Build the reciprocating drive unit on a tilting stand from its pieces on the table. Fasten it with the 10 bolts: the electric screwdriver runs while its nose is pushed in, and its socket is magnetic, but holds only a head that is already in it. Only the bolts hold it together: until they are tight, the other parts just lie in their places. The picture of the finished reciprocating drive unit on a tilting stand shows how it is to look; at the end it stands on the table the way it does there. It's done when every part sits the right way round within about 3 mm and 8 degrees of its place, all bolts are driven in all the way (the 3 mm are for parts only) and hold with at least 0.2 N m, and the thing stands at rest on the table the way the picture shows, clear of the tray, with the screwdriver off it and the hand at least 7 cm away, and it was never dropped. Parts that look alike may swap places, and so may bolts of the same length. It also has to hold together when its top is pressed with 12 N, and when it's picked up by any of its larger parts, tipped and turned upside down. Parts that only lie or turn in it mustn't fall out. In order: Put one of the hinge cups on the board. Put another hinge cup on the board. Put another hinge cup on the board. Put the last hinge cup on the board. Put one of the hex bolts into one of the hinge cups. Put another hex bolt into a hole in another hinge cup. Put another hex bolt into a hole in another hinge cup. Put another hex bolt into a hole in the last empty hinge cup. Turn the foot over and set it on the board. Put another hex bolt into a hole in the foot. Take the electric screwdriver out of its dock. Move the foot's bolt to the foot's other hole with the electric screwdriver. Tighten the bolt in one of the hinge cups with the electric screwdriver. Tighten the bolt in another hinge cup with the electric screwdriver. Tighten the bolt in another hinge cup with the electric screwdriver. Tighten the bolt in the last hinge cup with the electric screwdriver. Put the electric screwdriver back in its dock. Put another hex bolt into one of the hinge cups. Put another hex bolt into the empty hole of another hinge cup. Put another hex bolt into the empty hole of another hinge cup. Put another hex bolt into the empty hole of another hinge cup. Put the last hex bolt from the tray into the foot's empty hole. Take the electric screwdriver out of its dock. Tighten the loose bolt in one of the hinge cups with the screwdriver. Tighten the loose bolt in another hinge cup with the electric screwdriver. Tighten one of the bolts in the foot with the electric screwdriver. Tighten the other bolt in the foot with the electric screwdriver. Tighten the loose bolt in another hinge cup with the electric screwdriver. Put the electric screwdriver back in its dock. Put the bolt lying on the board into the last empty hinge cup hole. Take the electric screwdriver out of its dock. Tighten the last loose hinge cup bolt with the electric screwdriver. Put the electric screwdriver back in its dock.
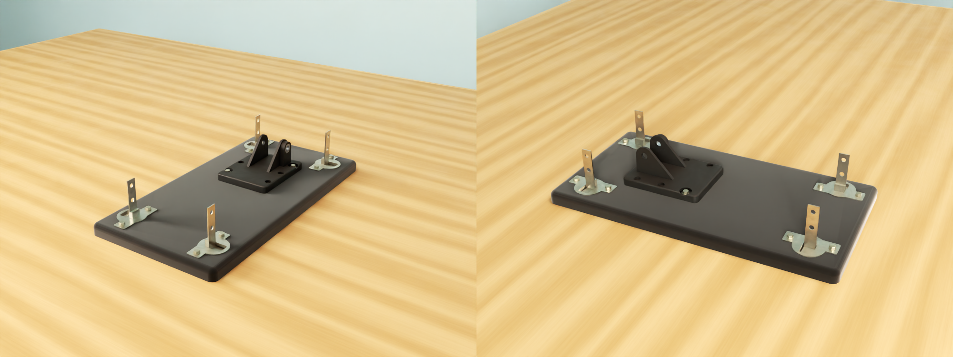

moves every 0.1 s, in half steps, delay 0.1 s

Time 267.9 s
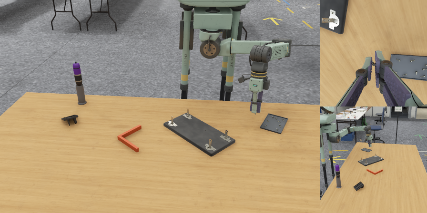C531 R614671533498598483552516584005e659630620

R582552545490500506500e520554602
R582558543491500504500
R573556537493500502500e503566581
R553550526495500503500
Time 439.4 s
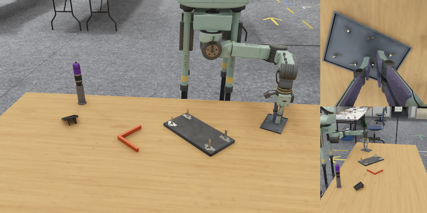C531 R642694547500600500515500599007e662643635

hold
hold
hold
hold
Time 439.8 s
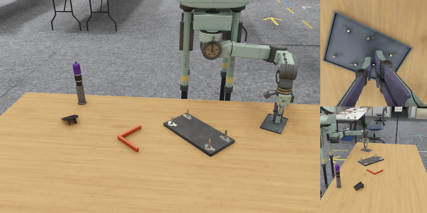C531 R642694547500600500515500599006e662643635

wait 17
R500502500
R500498500
R500490500
R496474499
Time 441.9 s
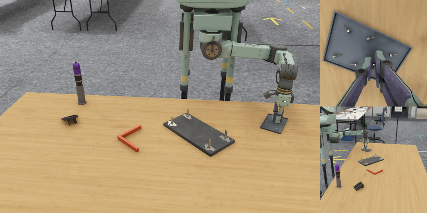C531 R642694547500600500515500599006e662643635

R492460500500502500500
R473454500500510500500e500472492
R451454500500518500500
R424458498500526500500e497446477
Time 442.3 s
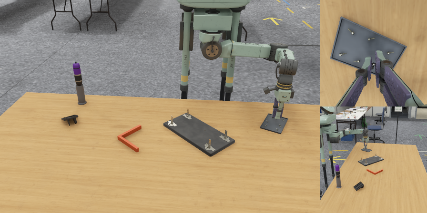C531 R637684547500600500521500598006e662638633

R407466494500532500500e494444466
R393466490500536500500
R387472491500536502500e487480443
R391472492501536502500
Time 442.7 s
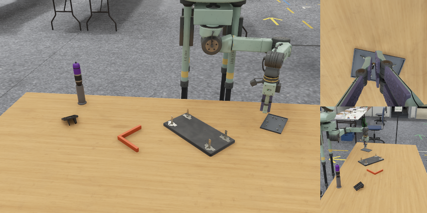C531 R619678546500600500541500591006e660629624

R395468493502538500500
R397472493500538500500e476480432
R393484492500536502500
R393494492501536502500
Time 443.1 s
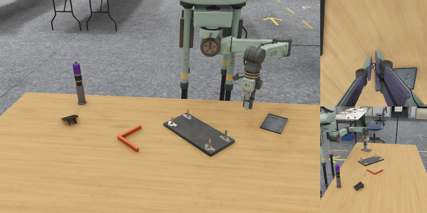C531 R597673545501600500563499577006e655626610

R389498491500536502500e460492420
R389502489500536500500
R385502488500538500500
R390498487500538502500
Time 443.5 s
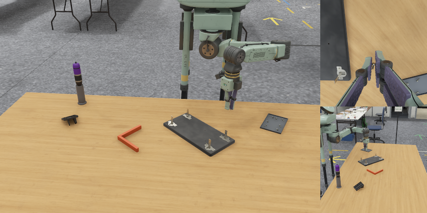C531 R571672543501600501583499556006e645625592

R393500490500536502500e440494426
R395498491500536502500
R393496492500536502500
R390496494500536502500e422492431
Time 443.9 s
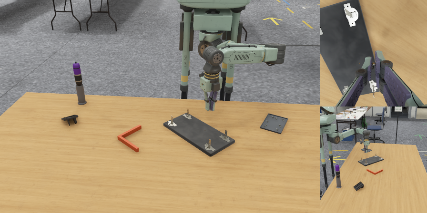C531 R549672541500600501595499532006e631624576

R390496494500536502500
R388498493500538500500
R388502493500538500500
R389508491498536501500e405500452
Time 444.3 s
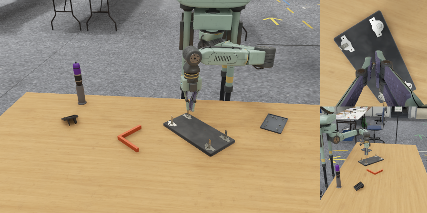C531 R529671540501600501600499509006e612623563

R394514488498536501500
R392518488500536502500
R389524489500536502500e400512469
R391528492498536501500
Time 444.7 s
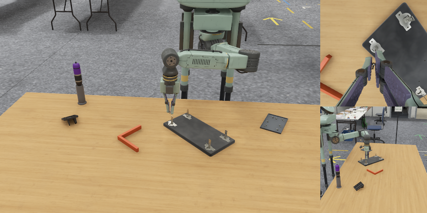C531 R504675538501600501598500481006e592624556

R395530493498536501500
R395530491500536502500e402516488
R398532489500534502500
R413532493498528501500
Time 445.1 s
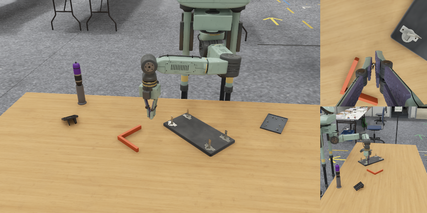C531 R485680537501600501591500459006e570627553

R441536498498520501500
R474532498498512501500
R495526497
R503516497
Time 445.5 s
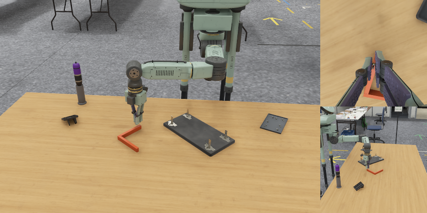C531 R474687537501600500585500448006e563631554

R504506499
hold
hold
hold
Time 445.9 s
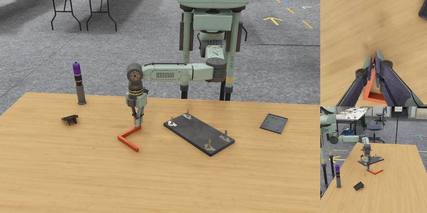C531 R475688536500600500585500448006e563632553

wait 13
R500502500
R500504500
R500508500e502496500
R500508500
R502504500
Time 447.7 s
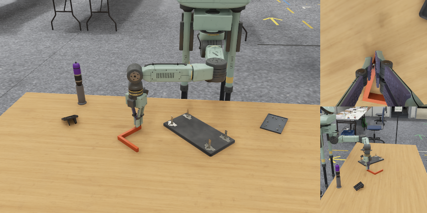C531 R475690536500600500585500448006e563631553

R502504500502498500500
hold
hold
hold
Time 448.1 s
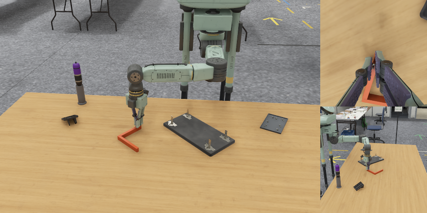C531 R475690536500600501586500448006e564632553

hold
hold
hold
hold
hold
hold
R500504498
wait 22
R500504498500500500514
R500504498500500500506
hold
hold
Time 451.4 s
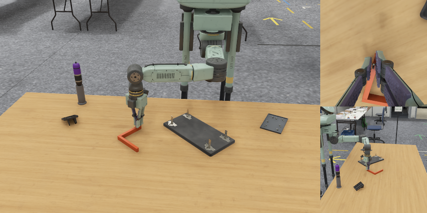C531 R475689536500600501586500448011e564632553

R501504496
R502500499
R502494499
R502480499498502500500
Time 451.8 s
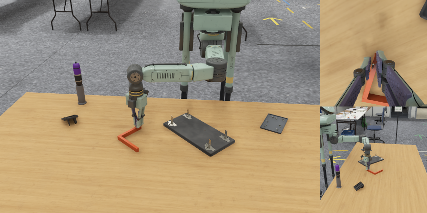C531 R475689536500600501586500448012e564632553

R500470498498508501504
R500470502493520504500
R501480502488534507500
R501492502483548510497e533492498
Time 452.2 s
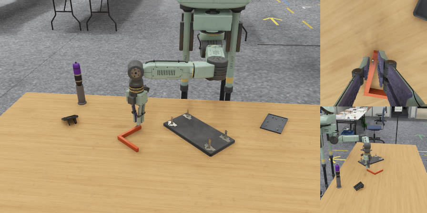C531 R475684536498600497580500440016e566629553

R501498502479558509500
R503502505475562508500
R505506505474562506500
R505504503472562505500e543496502
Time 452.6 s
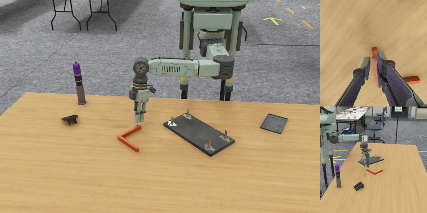C531 R476684537488598485551493414013e574629553

R503504503470562503500
R503502505467560500500
R503502505466560498500
R503500503464558495500e533486506
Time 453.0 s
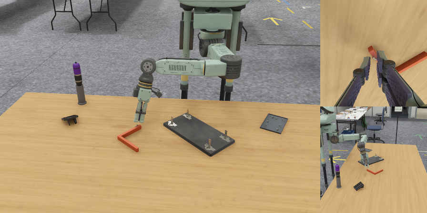C531 R477684538475592469505470405013e582628554

R503502503465556493500
R503502505463556493500
R503500503461554490500
R503500505458552488500e521474507
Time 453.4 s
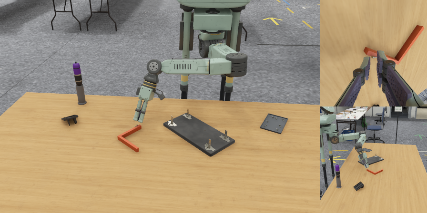C531 R477685539466585459472449418013e588625555

R503502505456552485500
R503500505456548485500
R503500503454546485500
R503500503453544482500
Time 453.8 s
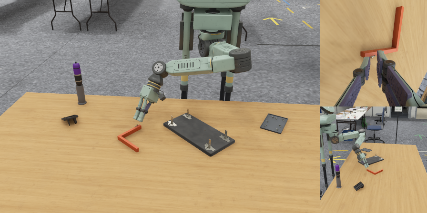C531 R478685540456572446439432458013e591620556

R503502505451544480500e500468508
R503502503452540478500
R503502505450538475500
R503500503448536475500
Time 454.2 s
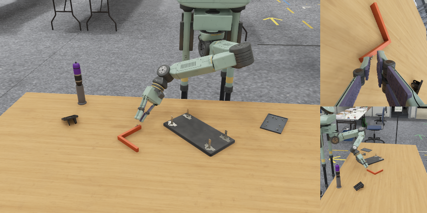C531 R479685540450560438424434498013e591614558

R503500503448534475500
R503502505447532474500
R503502505445530472500e485510494
R503502505444526470500
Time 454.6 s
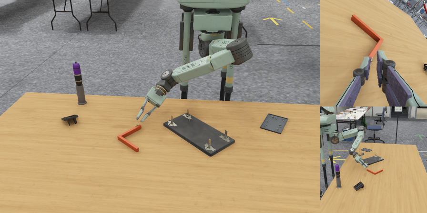C531 R479685541443545431419456538013e587612558

R503502503446522470500e486524490
R501504504451518473500e486526490
R500512500458514477500
R495516495474510487500
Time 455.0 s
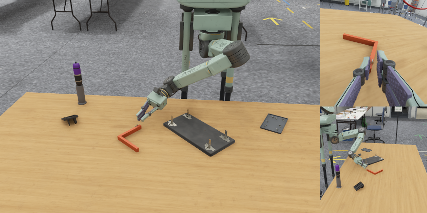C531 R480686542440530426421491561013e584616556

R491520494487504493500
R496518493
R499510496
R500504498
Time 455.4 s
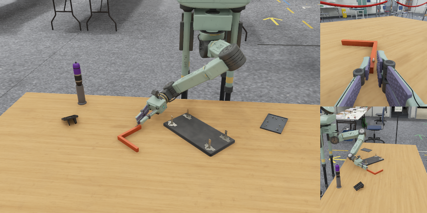C531 R479690541439526425423500563013e581619555

hold
hold
hold
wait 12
R497500497
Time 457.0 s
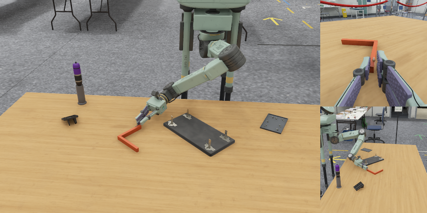C531 R479690540439526425423500563013e581619555

R494502492
R492502490
R493502488
R492502490
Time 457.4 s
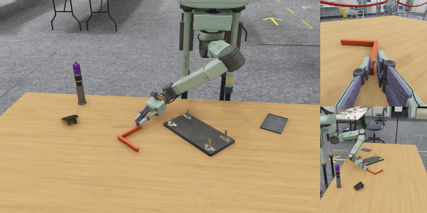C531 R477690538439526425423500563013e580619555

R494502492
hold
R499500498
hold
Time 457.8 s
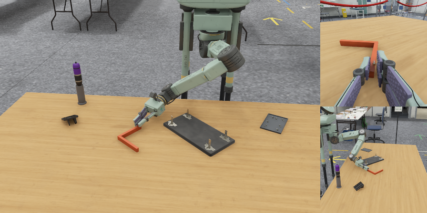C531 R476690537439526425423500563013e580619555

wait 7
R500500500500500500487
hold
hold
hold
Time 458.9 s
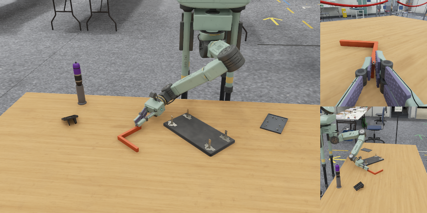C531 R476690537439526425423500563006e580619555

hold
hold
hold
hold
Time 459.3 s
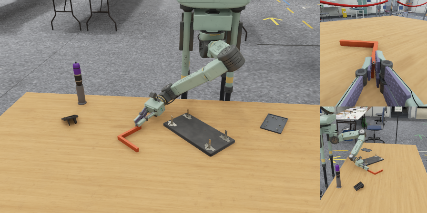C531 R476690537439526425423500563006e580619555

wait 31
R500496500
R502490499
R502478499
R502466499502502499500e525480508
